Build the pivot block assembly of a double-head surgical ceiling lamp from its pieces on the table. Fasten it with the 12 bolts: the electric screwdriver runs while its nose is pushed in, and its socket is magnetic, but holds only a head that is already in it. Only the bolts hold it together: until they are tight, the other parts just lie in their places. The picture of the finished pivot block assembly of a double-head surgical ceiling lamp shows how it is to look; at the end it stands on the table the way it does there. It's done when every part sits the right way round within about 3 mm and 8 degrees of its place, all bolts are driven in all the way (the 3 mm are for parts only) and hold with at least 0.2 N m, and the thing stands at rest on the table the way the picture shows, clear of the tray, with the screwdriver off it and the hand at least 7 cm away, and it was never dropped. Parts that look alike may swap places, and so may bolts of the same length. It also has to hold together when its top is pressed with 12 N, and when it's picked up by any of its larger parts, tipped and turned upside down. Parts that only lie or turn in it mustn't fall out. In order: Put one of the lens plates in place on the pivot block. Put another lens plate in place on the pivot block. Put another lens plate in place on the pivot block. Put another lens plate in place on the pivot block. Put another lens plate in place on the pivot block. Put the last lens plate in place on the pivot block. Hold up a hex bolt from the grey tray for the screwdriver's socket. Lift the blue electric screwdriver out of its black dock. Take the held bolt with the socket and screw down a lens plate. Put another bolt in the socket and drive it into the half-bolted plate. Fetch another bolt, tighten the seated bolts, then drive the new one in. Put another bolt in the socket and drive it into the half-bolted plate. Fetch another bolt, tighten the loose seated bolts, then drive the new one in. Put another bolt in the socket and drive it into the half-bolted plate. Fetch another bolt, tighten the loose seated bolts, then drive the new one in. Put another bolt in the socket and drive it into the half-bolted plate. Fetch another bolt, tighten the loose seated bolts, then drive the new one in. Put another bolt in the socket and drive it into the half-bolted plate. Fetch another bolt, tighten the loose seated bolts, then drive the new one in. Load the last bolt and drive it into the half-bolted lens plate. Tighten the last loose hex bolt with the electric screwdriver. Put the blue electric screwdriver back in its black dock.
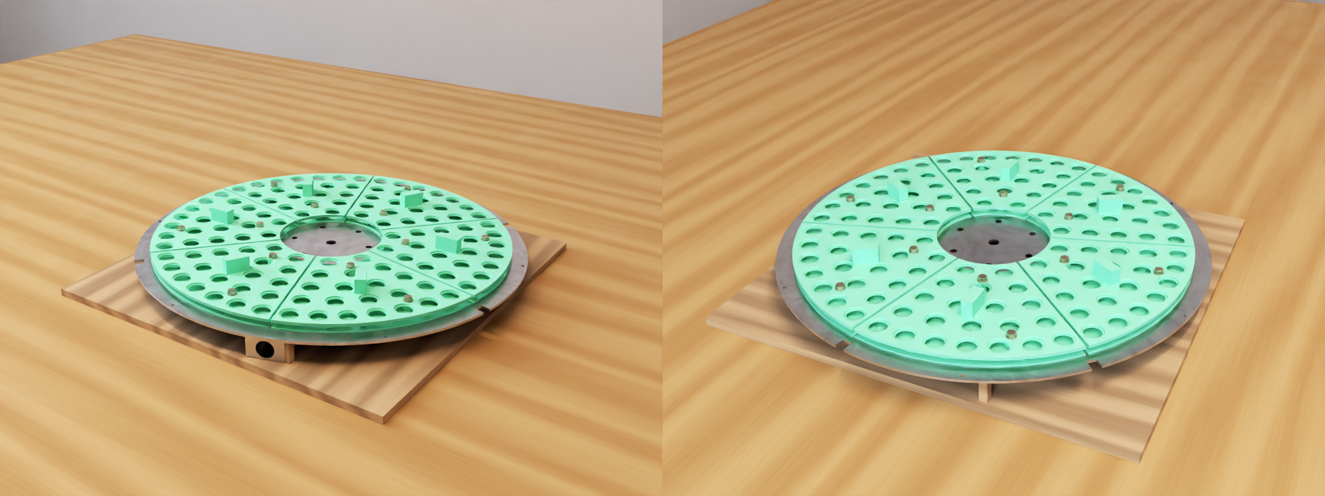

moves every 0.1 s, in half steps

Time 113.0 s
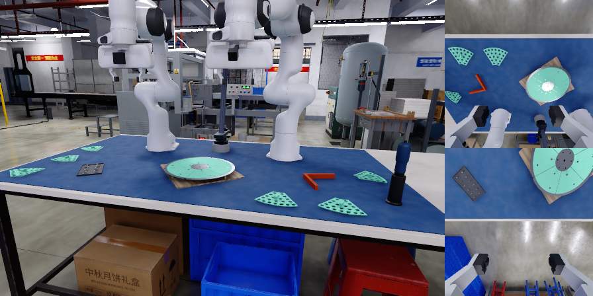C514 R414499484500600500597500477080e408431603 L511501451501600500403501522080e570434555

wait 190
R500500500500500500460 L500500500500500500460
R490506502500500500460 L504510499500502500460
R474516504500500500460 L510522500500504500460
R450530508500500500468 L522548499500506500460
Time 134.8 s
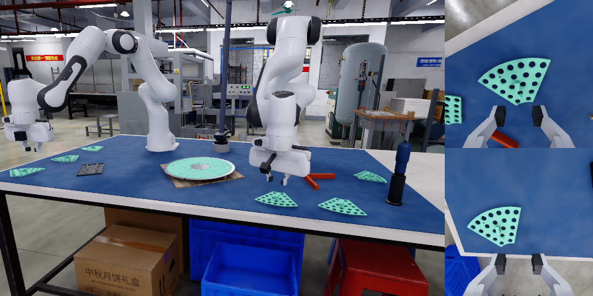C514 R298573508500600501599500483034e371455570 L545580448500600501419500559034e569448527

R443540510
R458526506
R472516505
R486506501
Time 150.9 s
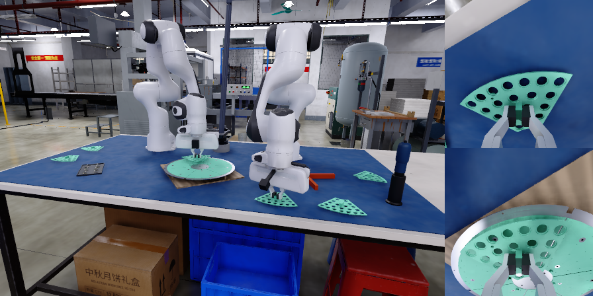C514 R470586540500600499600500491007e426441582 L545594448500600500420500560006e568456519

R500506500
R500504500
R500504500
R500504500
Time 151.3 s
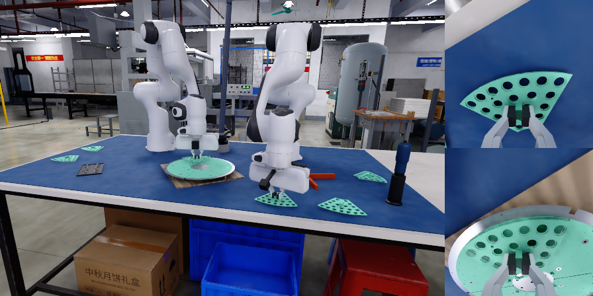C514 R469587540500600499600500491007e427441581 L545594448500600500420500560006e568456519

R500504500
hold
R500502500500500500514
R500500500500500500510
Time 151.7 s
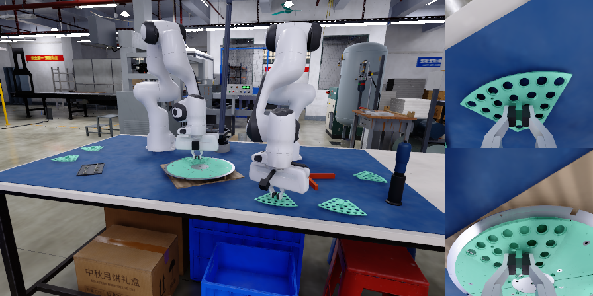C514 R470587540500600499600500491007e427442581 L545594448500600500420500560006e568456519

hold
hold
hold
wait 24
R500490500 L500490500
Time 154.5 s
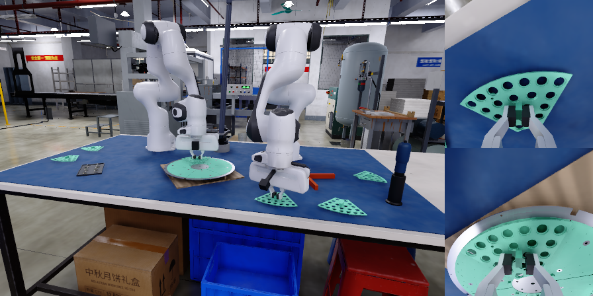C514 R469587540500600500600500491017e427442581 L545594448500600500420500560006e568456519

R500476500500500500517 L500476500
R496460499 L500454498
R487450497500502500500 L498438500
R465458490500504500500 L483434508502502500500
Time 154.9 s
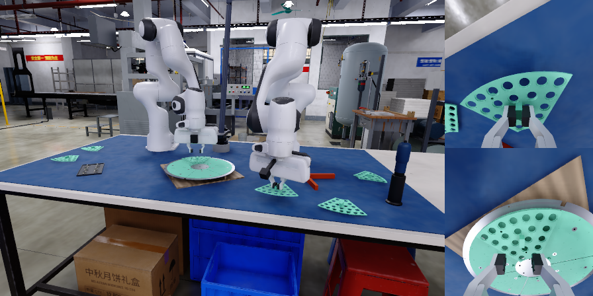C514 R468578539501600499600499491034e423437588 L545583448500600500420500560006e569451524

R436478481500506500500 L463444519502506500500
R412496476500510500500 L442464533502510500500
R403500474500510500500 L426484543500512500500
R401502475500510502500 L414498552500514500500
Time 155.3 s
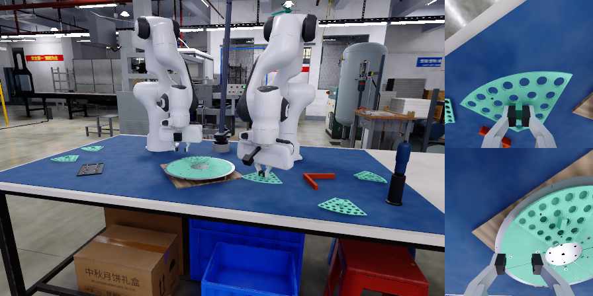C514 R449577535501600499599499485034e417435593 L532577456500600500425500566006e567445532

R401502473500510502500 L408500553500514500500
R401502473500510500500 L409498551500514500500
R399500475500512500500 L409498551500514500500
R398502479500512502500 L410498553500514500500
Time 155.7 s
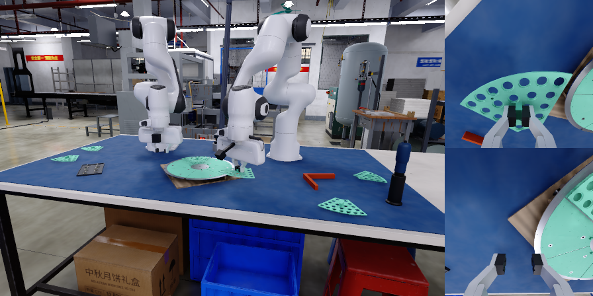C514 R427577530501600499597499477034e412434593 L512576468501600500432501574006e561445535

R398502486500512502500 L410498553500514500500
R396502496500510502500 L412498552500514500500
R396500503500510502500 L412500552502514501500
R397500509500512502500 L413498550500514502500
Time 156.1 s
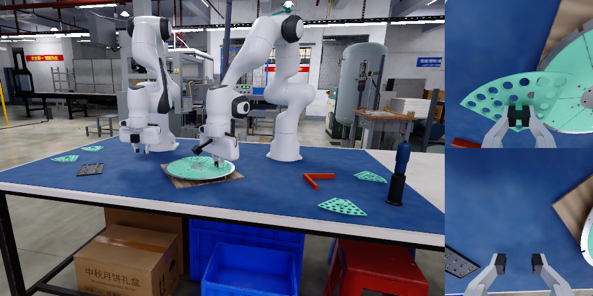C514 R404577530501600500595499470034e407434593 L493576479501600500440500580006e555445538

R398500512498512500500 L414500552500514500500
R397500517498512500500 L414500552500514500500
R396502519500512502500 L414498552500514502500
R398502523500512502500 L413496550500514502500
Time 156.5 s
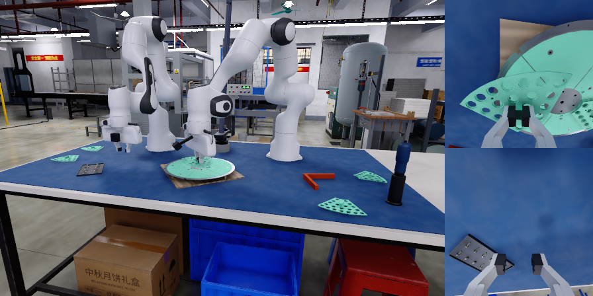C514 R382578534501600499592499462034e401434594 L475576491500600500449500586006e549447539

R400504528500512502500 L415498549500514500500
R404502538500512502500 L423500546500512500500
R408502547500512502500 L435502538500510500500
R412502552500510502500 L457512525500508502500
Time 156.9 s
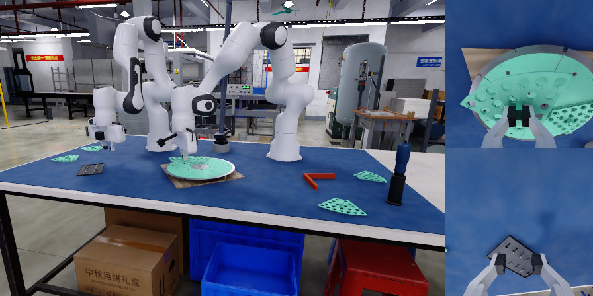C514 R362578543500600499589499454034e396434596 L459576500501600500456500590006e542451540

R415504558500510500500 L476530512
R416504562500512500500 L489536505
R416504562502512501500 L496528501
R419502565502512501500 L500514500
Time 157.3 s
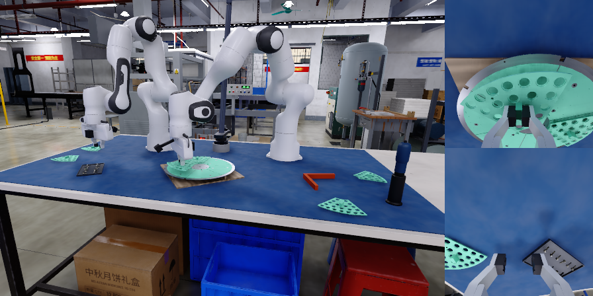C514 R344578557501600499585499447034e391434598 L457582501500600500457500590006e538455538

R422502568500512502500
R427502573500512502500
R435504580500512502500
R441504586500512500500 L500500500
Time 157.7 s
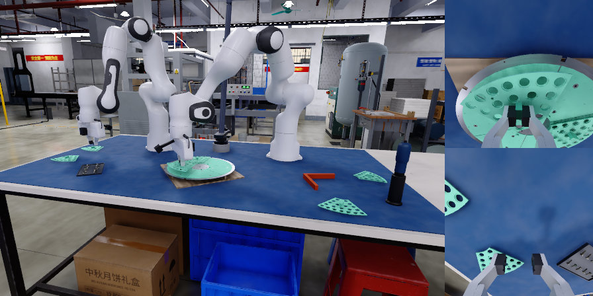C514 R330579574500600499580499440034e386435601 L457583501500600500457500591006e538455538

R446504591502510500500
R450504592502510501500
R452504592500512502500
R453502587500512502500
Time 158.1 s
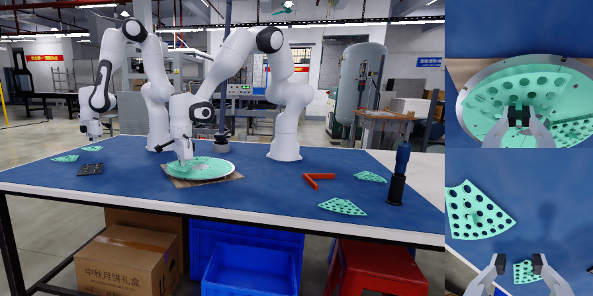C514 R319579594500600499575499434034e382435604 L457583501500600500457500590006e538455538

R456502581502510501500
R464502571502508500500
R471502559500508500500
R479500542
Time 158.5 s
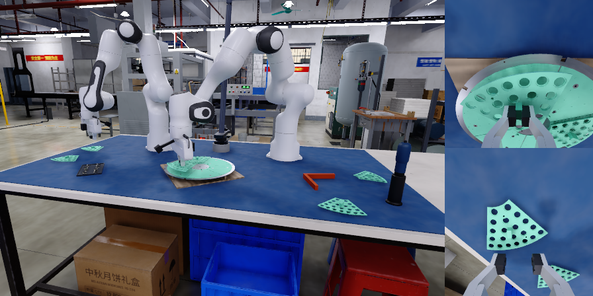C514 R312579608500600499571499430034e378436606 L457583501500600500457500590006e538455538

R486502528
R491502514502502501500
hold
hold
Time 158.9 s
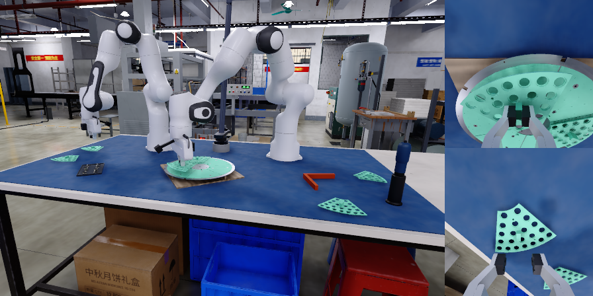C514 R311580611500600500571500429034e376437607 L457583501500600500457500591006e538455538

hold
hold
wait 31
R500510498 L500504500
R498524499500498500500 L500508498
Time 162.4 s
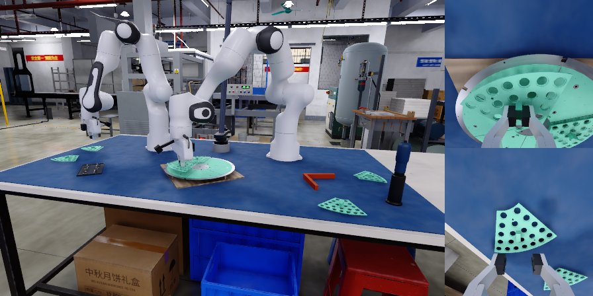C514 R311580611500600500571500429034e375437606 L457583501500600500457500590006e537455538

R498540499500496500500 L500512498
R495548497500496500500 L500512500
R498546499e454530478 L500510500
R500534500 L498508500
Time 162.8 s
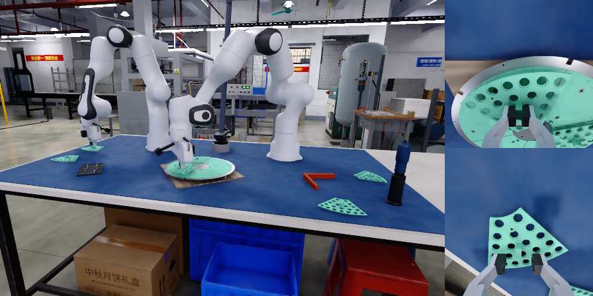C514 R310590611500600500573500431034e365443602 L457586501500600500457500590006e536457537

R500522500 L498508500
R500516500500500500466 L498508500
L500506500
R500502500
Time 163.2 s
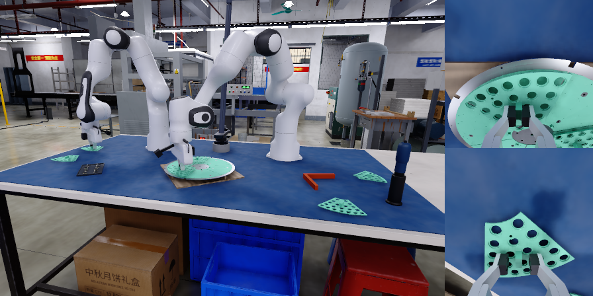C514 R310593611500600500573500431019e362446601 L457587501500600500457500590006e536458537

L500502500
L500504500
hold
L500500500500500500514
L500500500500500500510
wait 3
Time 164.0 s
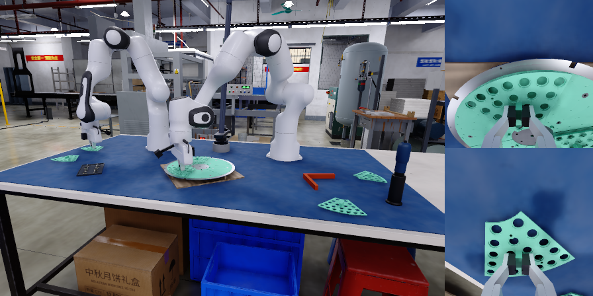C514 R310593610500600500573500431007e362445601 L457588501500600500457500591006e535458537

hold
hold
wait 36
R500498500
R500486500 L502486500
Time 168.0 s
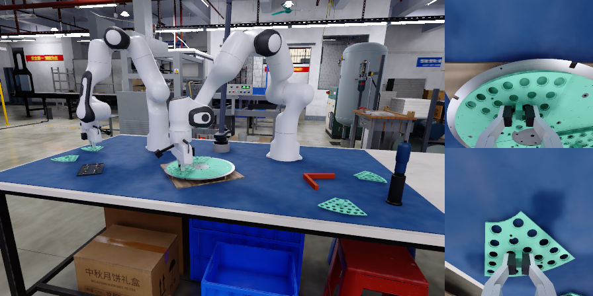C514 R310593610500600500573500431007e362445601 L457588501500600500457500591016e535458537

R498468500 L502468500500500500517
R498446499 L509452494500502500500
R501432496 L520450491
R512436474500496500500 L548466476500504500500
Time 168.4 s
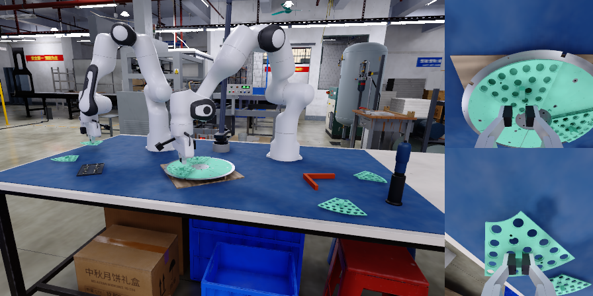C514 R310583610500600500573500431007e373439603 L459579500500600500458500591017e540453539

R523452451500494500500 L574486466500506500500
R533474426500492500500 L594500456500506500500
R540492412500490498500 L598500456500508500500
R544500403500488498500 L600502455502508500500
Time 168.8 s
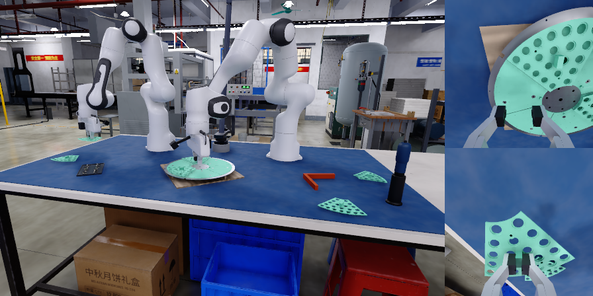C514 R315576598500600500575500434007e383434607 L475577492499600500463500593033e549447539

R546500402500488500500 L598502456502508500500
R549498404498488500500 L598502456500508498500
R552498407498488500500 L598502456500508498500
R555498413498488499500 L599502459500508500500
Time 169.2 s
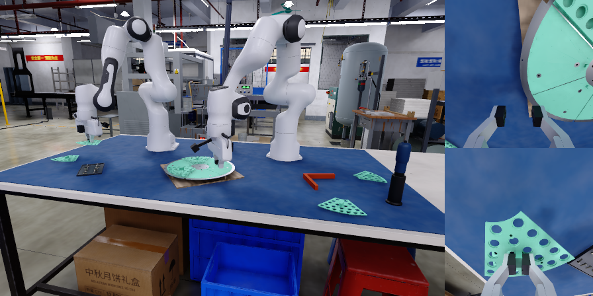C514 R326576574499600500581501442007e386434603 L498577481500600500470500595033e558444537

R560498416500490498500 L602500463500508500500
R567498420500490500500 L604500473500508498500
R572498423498488500500 L606502480500508498500
R577498426498488499500 L607502491500508500500
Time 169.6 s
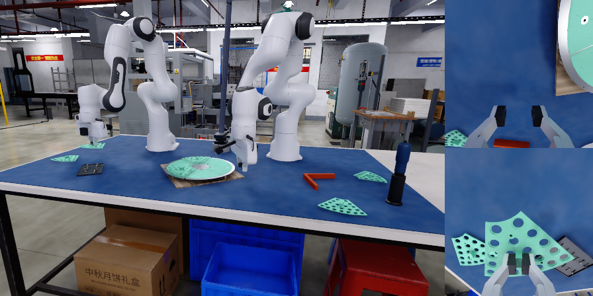C514 R340576556499600500586501448007e390434600 L521577475500600500477500597033e566442538

R580498429500488498500 L606502497500508500500
R580498429500488500500 L606502503500508500500
R578496430498488500500 L607502507500510498500
R580496431498488499500 L607502509501510498500
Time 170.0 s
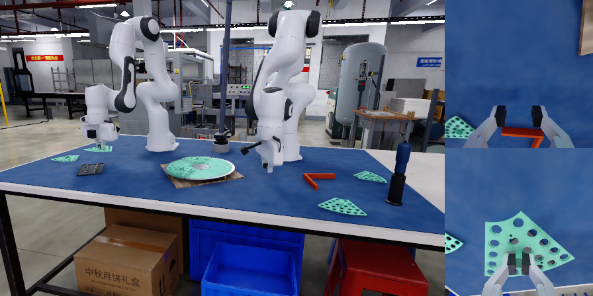C514 R357576541499600500590501456007e394434596 L544578475500600500484500599033e574439541

R580498433500490498500 L607500509502508500500
R583500435500490498500 L608502511500508500500
R583502437500490498500 L608502511500510498500
R586500438500490500500 L608504513500510498500
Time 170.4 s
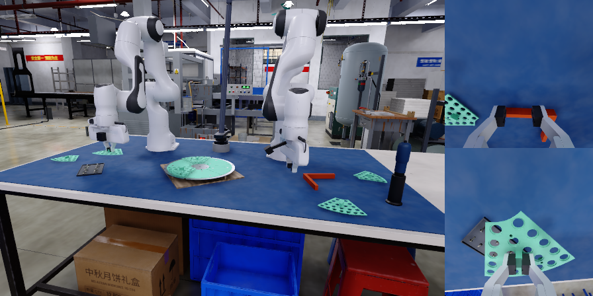C514 R375576526500600500593500462007e399435591 L567578476500600500492500600033e581437544

R586500438500490500500 L607502515500510500500
R586498438498490499500 L606502520502510500500
R584500438500492498500 L605502518500510498500
R586498440500492500500 L606502520500510498500
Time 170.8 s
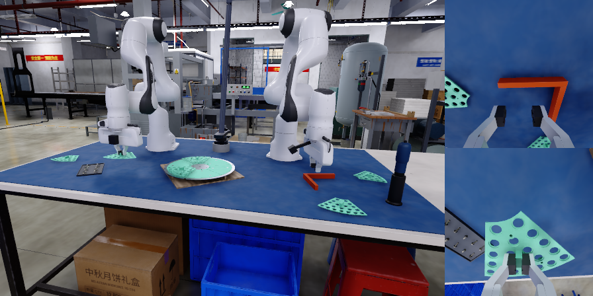C514 R393576512500600500595500468007e403437584 L590579480500600500500500600033e587436546

R589500443500490500500 L607504524500510500500
R591498451498490499500 L606504528500512500500
R595498460498492499500 L605504532501512498500
R600498470500492500500 L604502537501510498500
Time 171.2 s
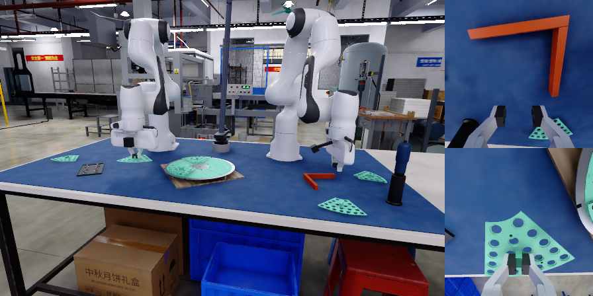C514 R413575501500600500597500474007e408440578 L613579485500600500510500600033e593437547

R604498479500490500500 L601502541500510500500
R604498487500492498500 L598502546500510500500
R605500491498492499500 L596500549500510498500
R604502495500492500500 L592500548500510498500
